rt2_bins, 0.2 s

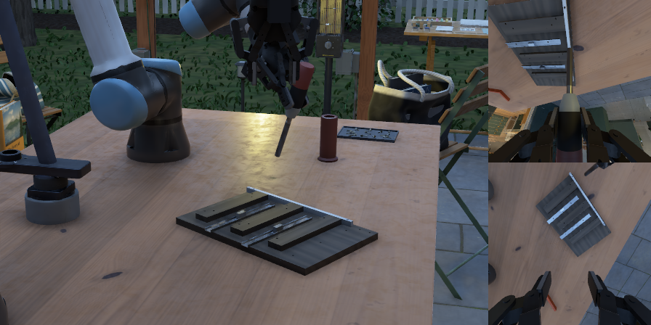R 438 -69 1077, 0 0 -100, 93 37 0, 55. L 430 156 986, 46 -41 -79, 58 81 -9, 31. Camera 687 -1263 1324, -23 92 -31, 97 24 0

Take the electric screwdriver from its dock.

0 124 160 138 127 129 149 91 126 94 124 115 104 89 225
